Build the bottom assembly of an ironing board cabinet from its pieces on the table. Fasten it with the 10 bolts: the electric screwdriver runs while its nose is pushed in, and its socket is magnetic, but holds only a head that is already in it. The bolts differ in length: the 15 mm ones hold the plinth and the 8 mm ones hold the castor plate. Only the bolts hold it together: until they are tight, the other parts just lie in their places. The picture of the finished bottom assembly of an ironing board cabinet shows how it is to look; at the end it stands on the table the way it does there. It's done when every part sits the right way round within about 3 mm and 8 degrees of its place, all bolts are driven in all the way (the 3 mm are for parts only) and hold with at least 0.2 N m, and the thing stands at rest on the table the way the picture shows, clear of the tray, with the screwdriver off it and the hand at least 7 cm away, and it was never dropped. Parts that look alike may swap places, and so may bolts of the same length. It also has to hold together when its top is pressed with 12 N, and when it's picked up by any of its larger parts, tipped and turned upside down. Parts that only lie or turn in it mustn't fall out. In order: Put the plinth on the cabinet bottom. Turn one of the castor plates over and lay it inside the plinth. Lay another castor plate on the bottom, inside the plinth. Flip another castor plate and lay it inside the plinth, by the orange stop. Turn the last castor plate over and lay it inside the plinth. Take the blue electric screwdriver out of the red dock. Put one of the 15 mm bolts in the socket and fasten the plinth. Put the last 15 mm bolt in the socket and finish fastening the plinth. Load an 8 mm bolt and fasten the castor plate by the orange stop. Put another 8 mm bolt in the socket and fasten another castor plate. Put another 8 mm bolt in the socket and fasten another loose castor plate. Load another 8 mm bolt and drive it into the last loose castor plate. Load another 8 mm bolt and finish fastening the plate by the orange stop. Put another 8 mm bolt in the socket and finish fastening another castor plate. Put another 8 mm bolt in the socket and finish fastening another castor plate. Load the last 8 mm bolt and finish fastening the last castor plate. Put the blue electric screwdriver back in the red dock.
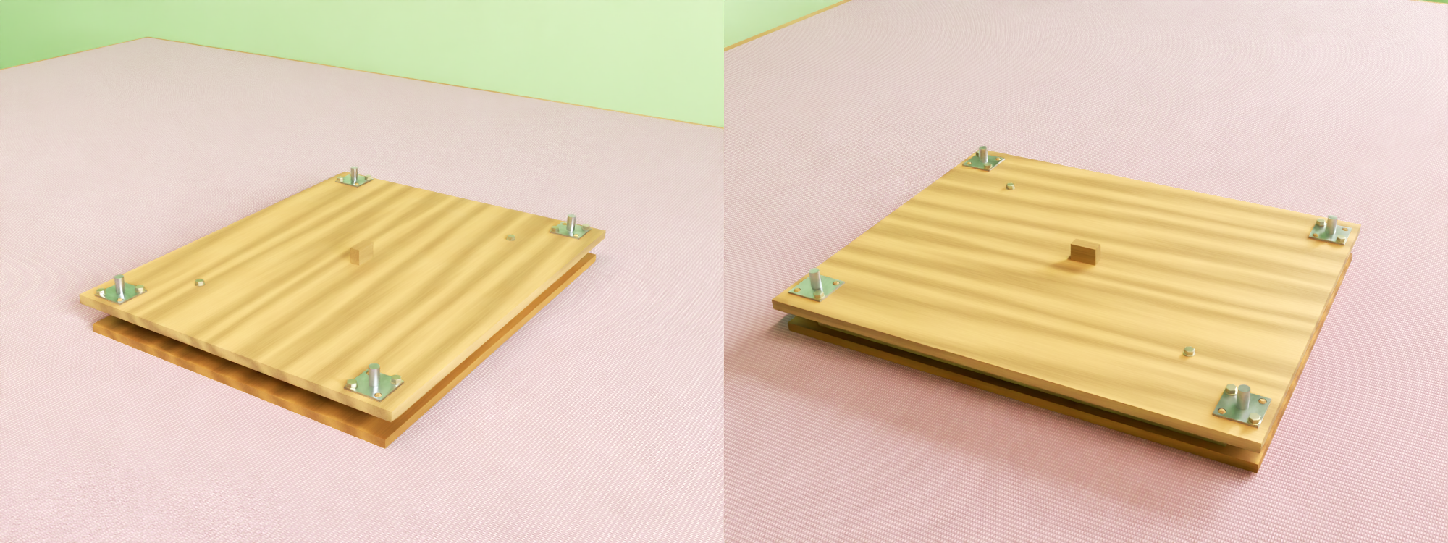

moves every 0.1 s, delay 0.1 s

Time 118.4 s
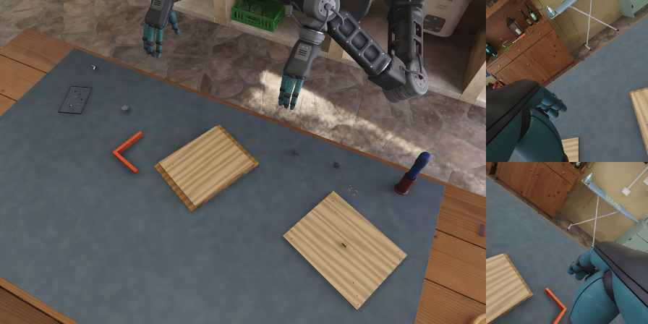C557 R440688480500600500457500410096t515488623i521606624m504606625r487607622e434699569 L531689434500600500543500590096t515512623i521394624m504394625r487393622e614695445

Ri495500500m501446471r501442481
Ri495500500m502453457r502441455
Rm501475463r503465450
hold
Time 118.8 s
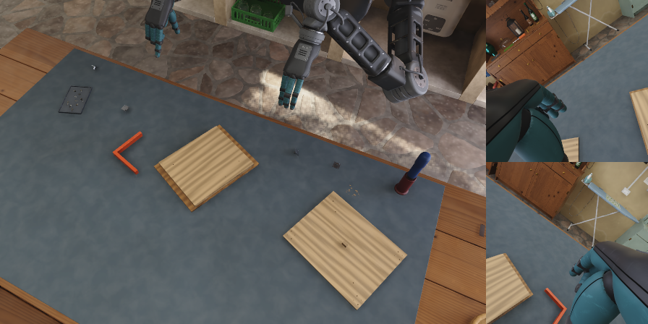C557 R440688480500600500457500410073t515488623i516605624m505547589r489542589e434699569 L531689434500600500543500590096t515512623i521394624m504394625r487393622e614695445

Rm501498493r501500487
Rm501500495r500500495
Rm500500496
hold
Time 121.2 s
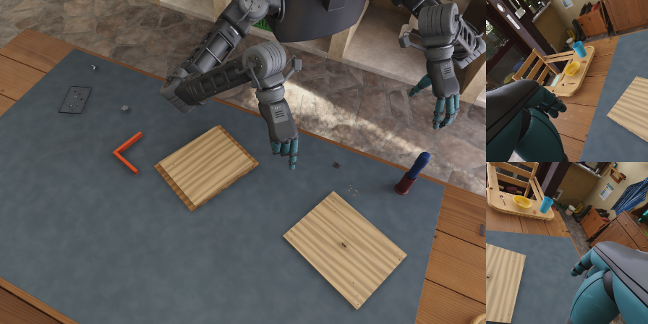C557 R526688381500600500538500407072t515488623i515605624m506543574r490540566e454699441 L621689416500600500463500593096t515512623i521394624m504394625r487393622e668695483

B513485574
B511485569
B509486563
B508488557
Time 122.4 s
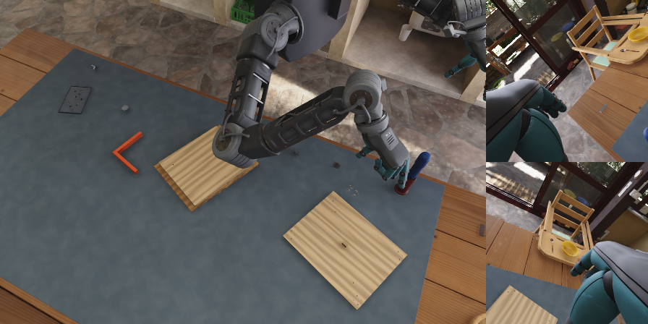C557 R579688368500600500571500429072t515488623i515605624m506543574r490540566e493699392 L654689437500600500430500571096t515512623i521394624m504394625r487393622e671695519

hold
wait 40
R501502499498500500500t500508502i500486502
R505510497493501501500t500512501i500483498
R510520494487502502500t500512501i500485496
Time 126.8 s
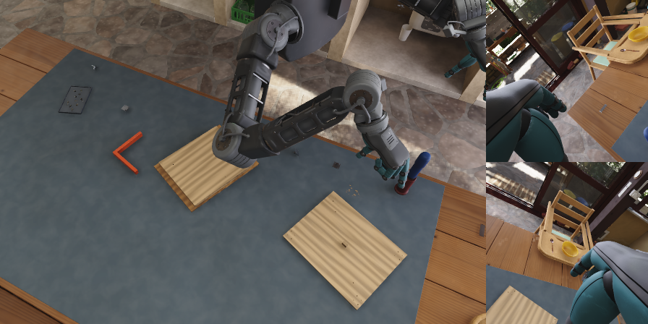C557 R579689367500600499570499429068t515489624i515601625m506543574r490540566e493699392 L654689437500600500430500571096t515512623i521394624m504394625r487393622e671695519

R514530490482504502500t500510498i501487484
R518537486479506499500t500509492i501490485
R519543485479507495500t500512485i500497492
R520546485480506491500t500510485i500499497
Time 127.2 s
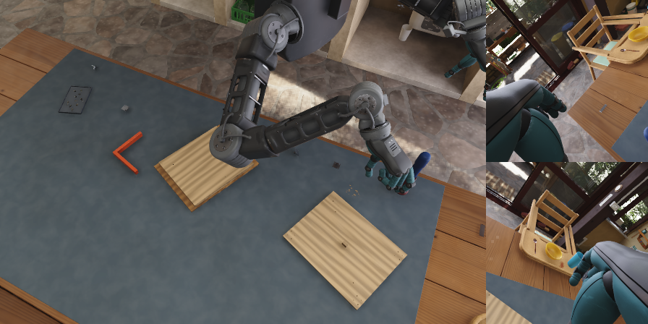C557 R585700362498597476566484427040t515506622i516579611m506543574r490540566e491703394 L654689437500600500430500571096t515512623i521394624m504394625r487393622e671695519

R519547484481502488500t500505497i500497498r500500499
R517548483483496488500t500507503i502490496m500500497r500500498
R514549485484489490500t500513501i502486495r500500497
R513549487484483494500t501512497i502489497m500500497r500500497e476505515
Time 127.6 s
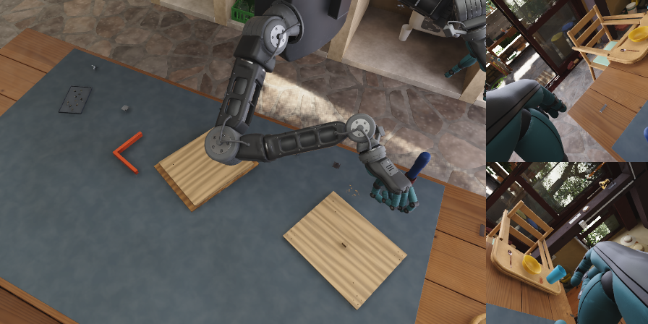C557 R593719355510587452560456433028t516516613i516574607m506543573r490540565e485711401 L654689437500600500430500571096t515512623i521394624m504394625r487393622e671695519

R511548490484477499500t501508493m500500497r500500497
R509547491485473503500t500502494i500497501m500500497r500500497
R505543493486471505500t501506494i501493499m500500497r500500497
R501539495488470506500t501508495i501490498m500500497r500501497
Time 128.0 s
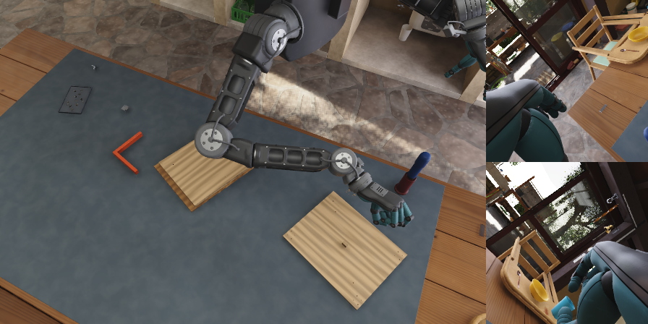C557 R599738350529575440574443465010t517529607i518563604m506543569r490540561e477712406 L654689437500600500430500571096t515512623i521394624m504394625r487393622e671695519

R497535495489470507500t501508496m500500497r500501497
R495532495490470508500t500494503i498507505m501500500r500500499
R493530497492469508500t500494504i498509505m500500505r500499506
R490529498495469508500m500500506
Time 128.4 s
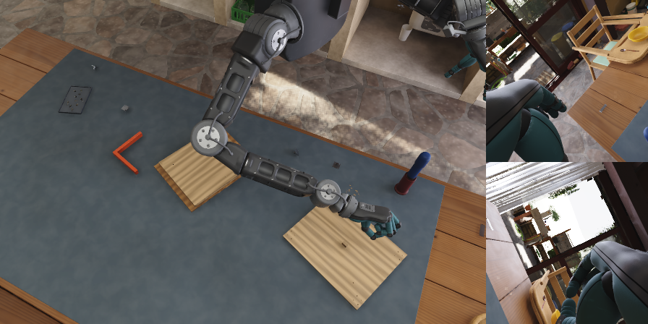C557 R599753349547569444585449509000t517535603i519556604m506543566r490541558e475708404 L654690437500600500430500571096t515512623i521394624m504394625r487393622e671695519

R486528499500470509500m500500506r500500506
R484528501504471512500m500500502e520490485
R484526504509473516500m500500502
R486526506513477520500
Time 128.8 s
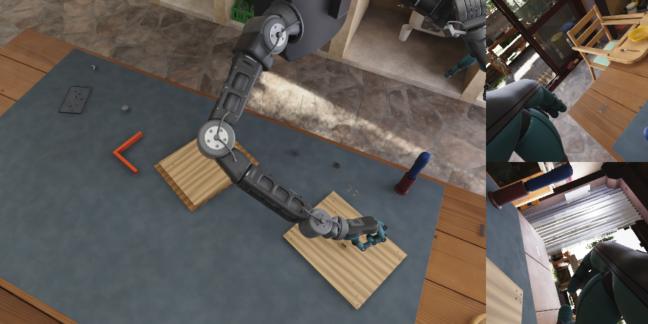C557 R594765350558574465579460546008t517530606i518564608m506543573r490540565e480702398 L654689437500600500430500571096t515512623i521394624m504394625r487393622e671695519

R487524506514483524500
R488523506513487527500m500501501
R488521506510491529500
R490518505507494528500
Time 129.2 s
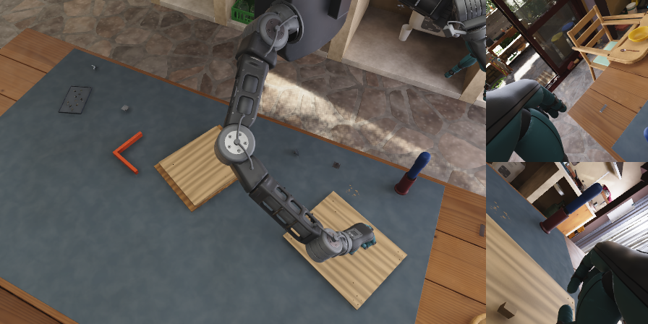C557 R587776353536593494575475561009t517530606i518564608m506543574r490540566e494700392 L654689437500600500430500571096t515512623i521394624m504394625r487393622e671695519

R493513504504496523500
R497507503502497515500
R499503502501499508500
hold
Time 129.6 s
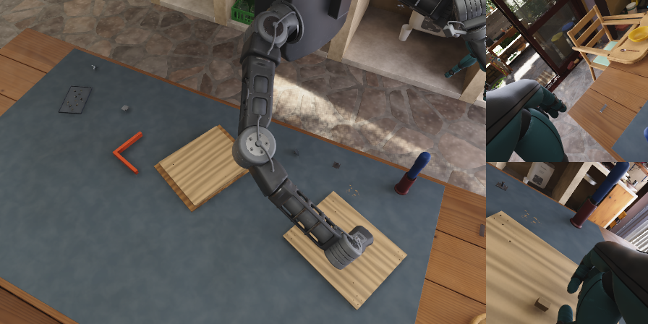C557 R583782355505600503575494566009t517530606i518564608m506544574r490540566e505699390 L654689437500600500430500571096t515512623i521394624m504394625r487393622e671695519

R500500500500500500500
R500500500
hold
hold
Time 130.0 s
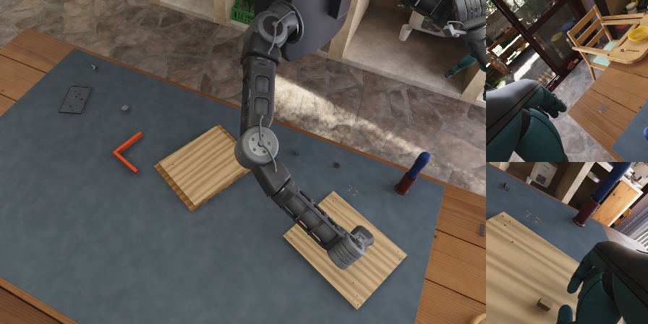C557 R582783355503600503575496566009t517530606i518564608m506544574r490540566e506699390 L654689437500600500430500571096t515512623i521394624m504394625r487393622e671695519

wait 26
R498503502
R495508506
R492513508
R492514508
